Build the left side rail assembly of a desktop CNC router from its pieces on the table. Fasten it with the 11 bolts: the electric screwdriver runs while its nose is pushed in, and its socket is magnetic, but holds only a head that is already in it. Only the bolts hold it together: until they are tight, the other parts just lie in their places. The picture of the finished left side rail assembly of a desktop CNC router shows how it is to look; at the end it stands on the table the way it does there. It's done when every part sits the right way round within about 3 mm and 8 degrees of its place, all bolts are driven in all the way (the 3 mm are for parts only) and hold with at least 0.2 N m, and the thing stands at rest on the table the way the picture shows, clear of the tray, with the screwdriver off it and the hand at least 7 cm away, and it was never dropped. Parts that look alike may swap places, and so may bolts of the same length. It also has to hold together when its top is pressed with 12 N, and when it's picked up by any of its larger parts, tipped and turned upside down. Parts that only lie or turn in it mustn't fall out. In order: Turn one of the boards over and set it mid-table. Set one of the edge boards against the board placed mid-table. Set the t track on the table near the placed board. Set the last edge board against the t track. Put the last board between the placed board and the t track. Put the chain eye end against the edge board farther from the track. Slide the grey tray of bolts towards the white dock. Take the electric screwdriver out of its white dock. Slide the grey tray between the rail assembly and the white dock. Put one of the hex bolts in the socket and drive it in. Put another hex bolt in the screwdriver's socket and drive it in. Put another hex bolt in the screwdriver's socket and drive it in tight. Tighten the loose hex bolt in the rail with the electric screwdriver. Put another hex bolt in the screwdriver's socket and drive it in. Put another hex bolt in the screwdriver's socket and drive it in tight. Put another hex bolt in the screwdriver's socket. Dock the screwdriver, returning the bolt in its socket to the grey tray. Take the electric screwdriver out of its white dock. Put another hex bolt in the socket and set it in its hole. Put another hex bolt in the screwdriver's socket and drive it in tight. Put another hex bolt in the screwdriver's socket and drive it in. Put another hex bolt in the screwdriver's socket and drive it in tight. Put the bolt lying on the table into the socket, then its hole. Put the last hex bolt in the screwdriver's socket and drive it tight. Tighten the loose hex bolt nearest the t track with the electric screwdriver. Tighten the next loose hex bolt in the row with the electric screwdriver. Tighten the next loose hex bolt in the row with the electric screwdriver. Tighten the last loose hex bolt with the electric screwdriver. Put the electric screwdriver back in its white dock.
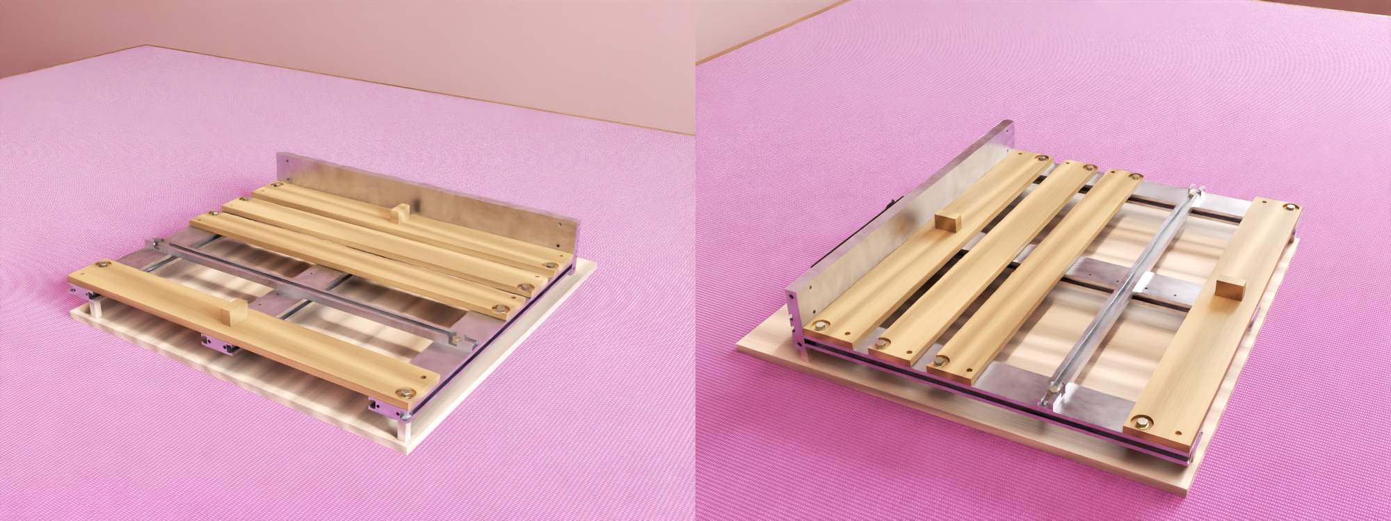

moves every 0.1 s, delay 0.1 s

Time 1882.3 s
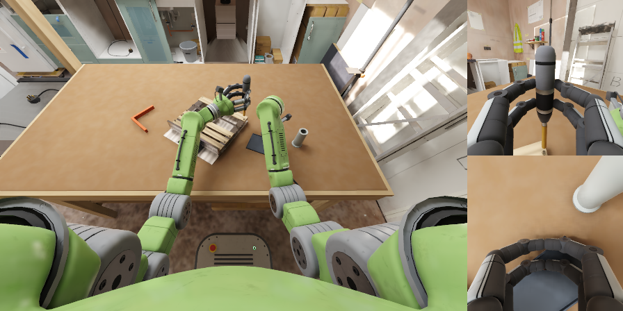C558 R547654369525594522551507414000t518494629i518505629m482507630r482493630e541626287 L509608393578497563563503422023t519519646i518480646m482480646r482519645e454620278 E500558

Le500500501
Re500497499
hold
R500499499
R500497499
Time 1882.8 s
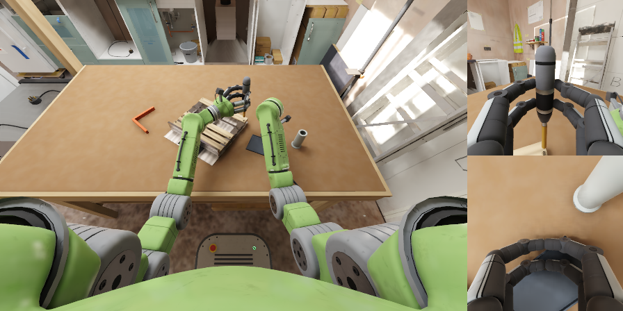C558 R547656369525594522551507414000t518494629i518505629m482507630r482493630e541627286 L509610393578497563563503422023t519519646i518480646m482480646r482519645e454621278 E500558

R500493499
R500490499
R500489499
R500489499
R500493499
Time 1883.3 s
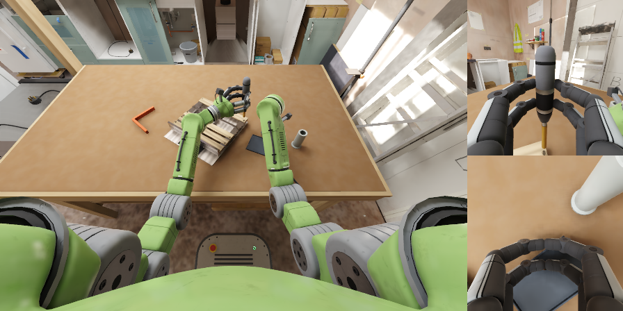C558 R547652369525594522551507414000t518494629i518505629m482507630r482493630e541625287 L509610393578497563563503422023t519519646i518480646m482480646r482519645e454621278 E500558

hold
hold
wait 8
R498499497
R495499493
R491500488
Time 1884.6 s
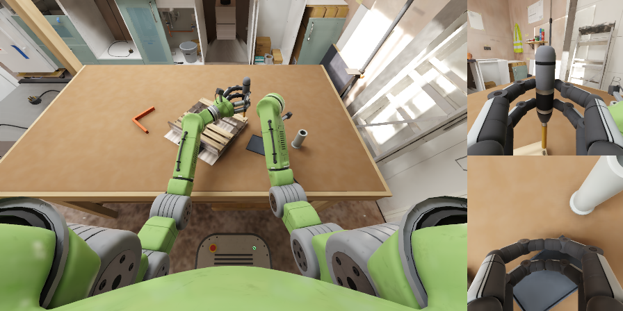C558 R546651368525594522551507414000t518494629i518505629m482507630r482493630e541625287 L509610393578497563563502422023t519519646i518480646m482480646r482519645e453621278 E500558

R486501483
R483502482
R484503484
R488504488
R495507494
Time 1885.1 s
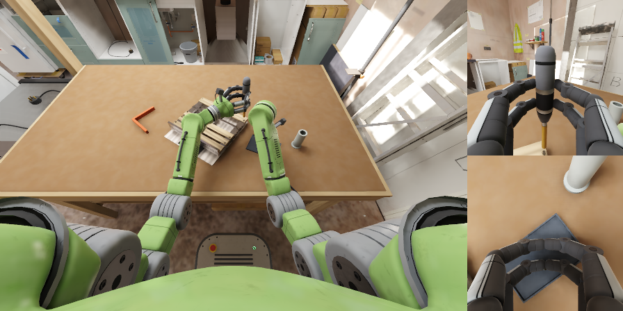C558 R539652361525594523551507414000t518494629i518505629m482507630r482493630e539627281 L509610393578497563563503422023t519519646i518480646m482480646r482519645e454621278 E500558

R500509498
R501508500
R500505500t500505497i500491495m500489494r500512493
Rt500501498i500496497m500495496r500506495
R500501498t500496500i500504500m500502499r500499499
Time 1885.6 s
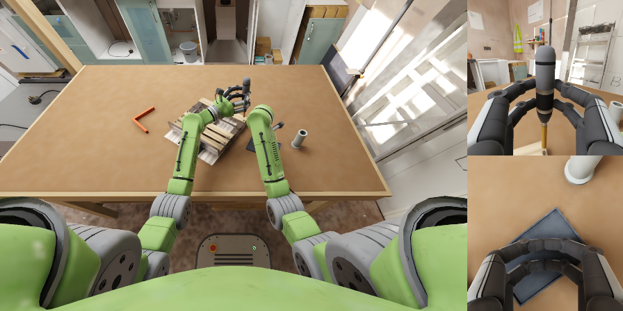C558 R538656360525594522551507414000t518494629i518505629m482507630r482493630e539628279 L509610393578497563563503422023t519519646i518480646m482480646r482519645e454621278 E500558

Rt500494501i500507501m500506500r500495500
Ri500507502m500506502r500494501
R500500499m500507503
Rm500506503r500495502
hold
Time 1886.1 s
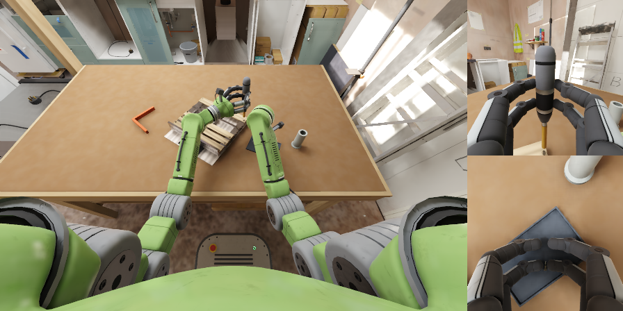C558 R538656360525594522551507414008t518488630i518512631m482511629r482488630e539628279 L509610393578497563563503422023t519519646i518480646m482480646r482519645e454621278 E500558

Rm500505503
hold
R501500499
R501497499m500504503
R501493499t500495501i500505500m500509503r500494501
R501487499t500489501i500510500m500515501r500491500
R501485499i500510500m500508499
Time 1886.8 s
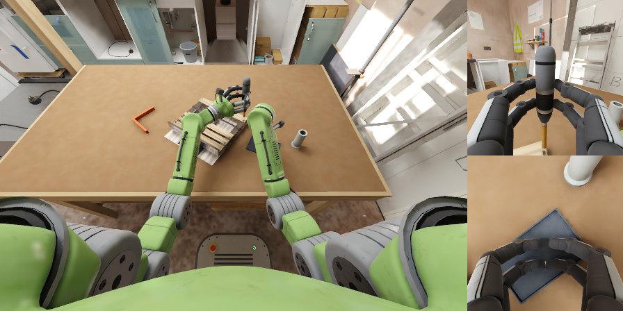C558 R538654360525594522551507414013t518485631i518515631m482518632r482483631e539628279 L509610393578497563563502422023t519519646i518480646m482480646r482519645e454621278 E500558

R500487499t500494500m500503498
R499491499
Lm501543474
Rm500499500 Li501544473m501543474
Li501544473m501543474
Lr501458474
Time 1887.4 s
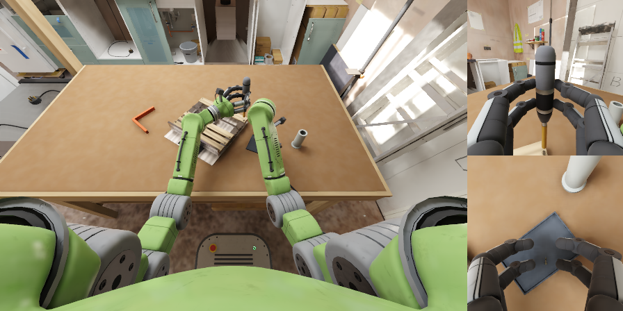C558 R538649360525594522551507414030t518477631i518523631m482523631r482477631e539625280 L509610393578497563563502422023t519519646i518480646m482480646r482519645e454621278 E500558

Lr501458474
Lr501458474
Lr501458474
Lr501458474
Lr501458474
Lr501458474
Lr501458474
Lr501458474
Li501544472r501458474
Li501544472r501458474
Lr501458474
Li501544473m501543474
Li501544473m501543474
Li501544472r501458474
Li501544472r501458474
Li501544472r501458474
Li501544473m501543474r501458475
Li501544473m501543474r501458475
Li501544472r501458474
Li501544472r501458474
Li501544472m501543473r501458474
Li501544473m501543474r501458475
Li501544473m501543474r501458475
Lt499470484i501544472m501543473r501458474
Li501544472m501543473r501458474
Li501544473m501543474r501458475
Li501544473m501543474r501458475
Li501544473m501543474r501458475
Li501544472m501543473r501458474
Li501544472m501543473r501458474
Li501544473m501543474r501458475
R500499499499501502500 Li501544473m501543474r501458475
R499500499497502505500 Li501544473m501543474r501458475
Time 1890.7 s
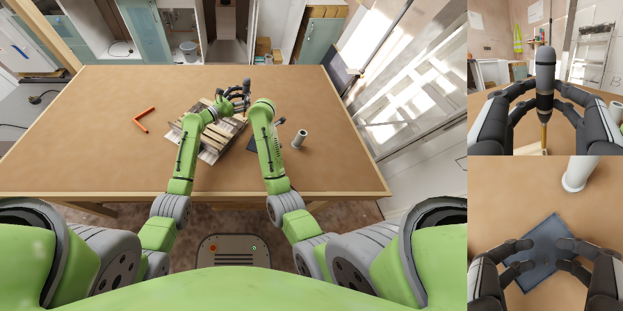C558 R538649360525594522551507414030t518477631i518523631m482523631r482477631e539625280 L509610393578497563563502422023t518519646i518480646m482480646r482519645e454621278 E500558

R499501499494502509500 Lr501458474
R500502499491502512500e508480509 Lr501458474
R501502499491503513500 Li501544473m501543474e500500501
R501502499492503512500e509478509 Li501544473m501543474
R500503498493502509500 Li501544473m501543474e500503501
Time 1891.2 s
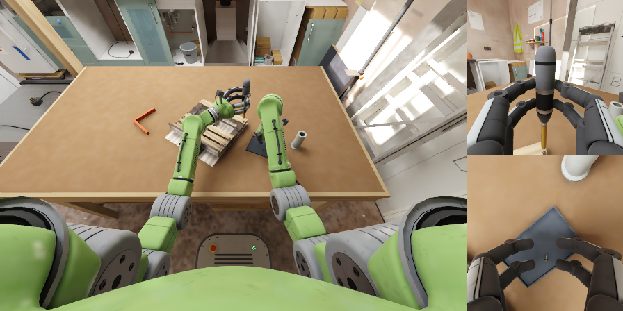C558 R538653360509599510546505411030t518477631i518523631m482523631r482477631e542620284 L509612393578496563563503422023t518519646i518480646m482480646r482519645e454623278 E500558

R500499499496501506500 Li501544473m501543474
R500500498498501503500 Li501544473
Li501544473
hold
hold
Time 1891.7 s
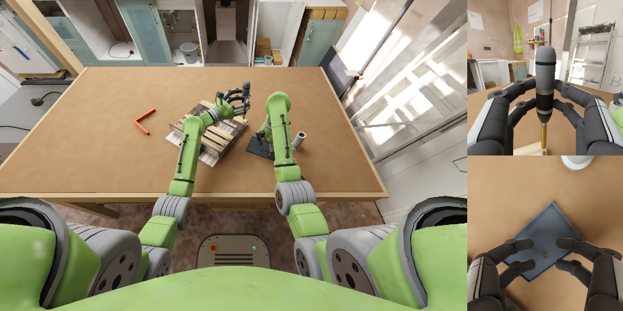C558 R537655359499600502543502410030t518477631i518523631m482523631r482477631e544617286 L509614393578497563563503422023t518519646i518480646m482480646r482519645e454624278 E500558

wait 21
Lt501469485
hold
Lt501470484
hold
hold
hold
hold
Rt500505500i500495500m500495500r500506500
R500500498t500511500i500489500m500489500r500511500
R501500498t500502498i500497498m500497498r500504498
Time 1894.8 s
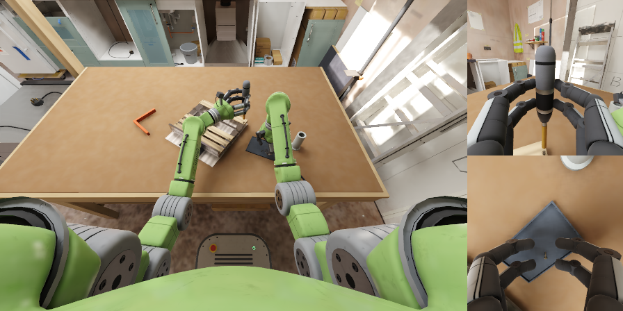C558 R537655359499600502543502410025t518480631i518521631m482521631r482479631e544617286 L509614393578497563563503422023t519519646i518480646m482480646r482520645e454624278 E500558

Rt500503497i500493496m500493496r500507496
R500500499t500506496i500490494m500490494r500510494
Rt500508497i500489495m500489495r500511495e500497500
R500501499i500492497m500492497
R500502499t500504499i500494499m500494499r500506498
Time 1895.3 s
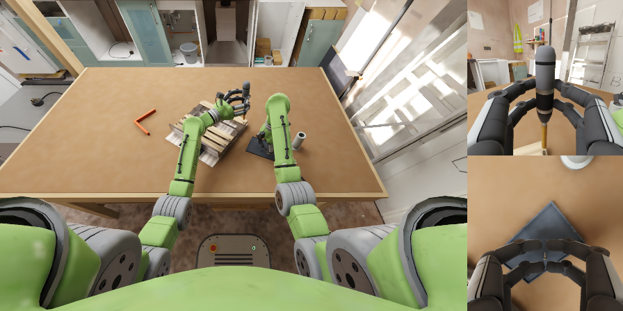C558 R538656359499600502543502410002t518490627i518507625m482508625r482493626e544618286 L509615393578497563563502422023t519519646i518480646m482480646r482520645e453625278 E500558

R500503499t500504500i500495500m500495500r500505499
R499502500t500497504i500507505m500506505r500494505e500497499
R499503500i500508505 Le500503502
R500503499 Lt499470484
R501503499
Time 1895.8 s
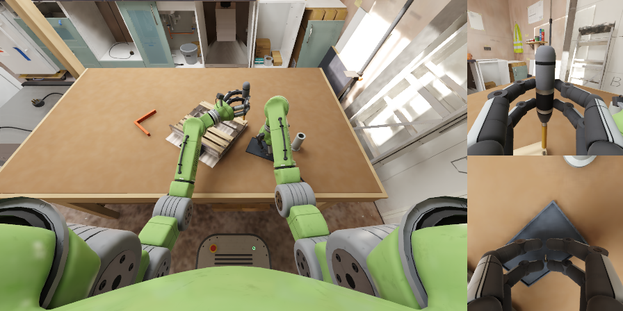C558 R537658359499600502543502410006t518489630i518511629m482511630r482489630e544617285 L509615393578497563563503422023t519519646i518480646m482480646r482520645e454624278 E500558

R500501500
R500504499
R500506499
R500507499
R499505499
